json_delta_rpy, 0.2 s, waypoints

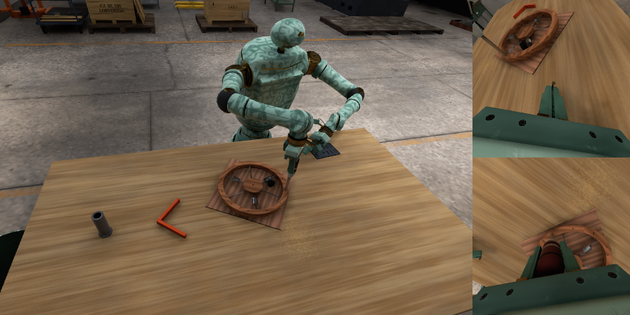R 629 -271 941, 9 5 -99, 50 -87 0, 35. L 485 -39 823, 3 -79 -61, -77 38 -51, 2. Base. Camera 1128 -873 1631, -62 41 -66, 50 86 6

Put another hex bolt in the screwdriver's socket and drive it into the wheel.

{"right": {"position": {"x": 0.3, "y": -1.0, "z": -3.0}, "rotation": {"roll": -0.4, "pitch": 0.3, "yaw": -0.1}, "grip": 0.22}, "left": {"position": {"x": 9.6, "y": -40.2, "z": 10.5}, "rotation": {"roll": -17.1, "pitch": 20.2, "yaw": 8.5}, "grip": 0.00}, "base": {"forward": 0.0, "left": 0.7, "turn_left": 0.0}}
